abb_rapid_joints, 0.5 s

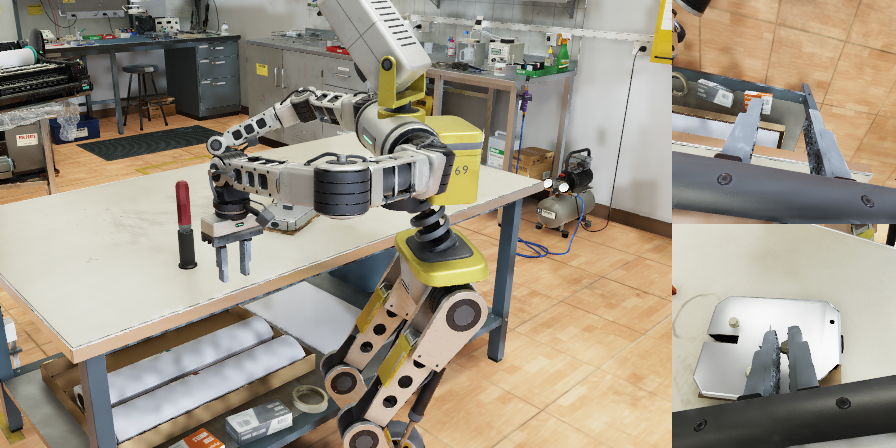R joints 84 69 -112 65 118 -115 11, 277 -470 100, -72 35 -60, 35 93 12, 9. L joints 101 49 -103 110 95 -83 1, 421 195 163, 1 0 -100, 86 51 1, 38. Torso joints 374. Base. Camera 454 1394 730, -18 -91 -37, -98 19 1
T_ROB_R: MoveAbsJ [83.7,69.1,-111.5,64.6,117.5,-115.2,10.5], vmax, fine, tool0;
T_ROB_R: g_MoveTo 9.1;
T_ROB_L: MoveAbsJ [101.1,48.6,-103.1,109.6,95.1,-83.2,0.7], vmax, fine, tool0;
T_ROB_L: g_MoveTo 37.9;
Set_torso [373.7];
Set_base [0.0,0.0,0.0];

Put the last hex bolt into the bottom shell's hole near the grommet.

T_ROB_R: MoveAbsJ [82.4,60.3,-119.3,55.8,133.9,-114.5,24.5], vmax, fine, tool0;
T_ROB_R: g_MoveTo 0.3;
T_ROB_L: MoveAbsJ [101.2,48.6,-103.6,109.6,95.0,-82.8,0.7], vmax, fine, tool0;
Set_torso [376.5];
